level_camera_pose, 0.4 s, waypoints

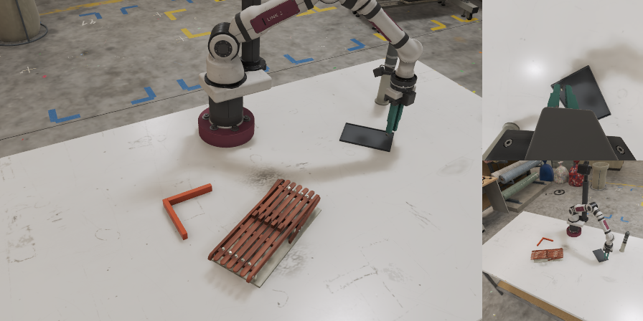R 446 789 1125, 1 100 -1, -83 0 -56, 10. Camera 827, 0 63 78, 100 0 0
R611697531501600499417500444010

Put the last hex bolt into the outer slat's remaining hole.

R610702534501600499412501452010
